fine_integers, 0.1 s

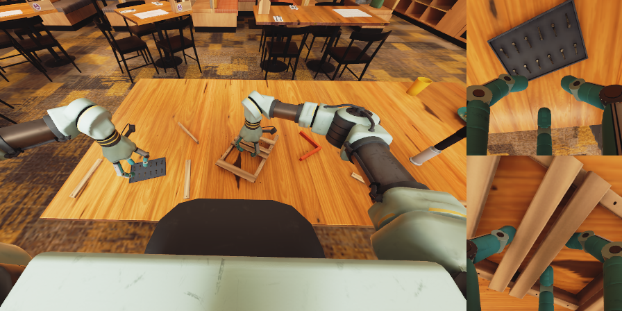R 546 -60 30, 0 0 -100, -88 47 0, 58, tips 0 -45 147, 27 19 145, -27 19 145. L 404 380 90, 0 0 -100, 39 -92 0, 46, tips 0 31 147, 27 -15 147, -27 -15 147. Base. Camera 100 3 595, 58 1 -81, 2 -100 0
54644,-6031,3013,16128,-26947,-31,5806,0,-4486,14653,2718,1939,14503,-2654,1935,14477,40383,37977,9031,-30772,-6259,46,4555,0,3108,14686,2663,-1513,14682,-2660,-1513,14682,0,0,0

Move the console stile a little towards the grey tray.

54623,-6025,3211,16133,-26953,-24,4306,0,-2791,14335,2362,608,14241,-2371,597,14210,40365,37995,9028,-30772,-6259,43,4593,0,3042,14645,2690,-1542,14691,-2687,-1542,14692,-1,0,0
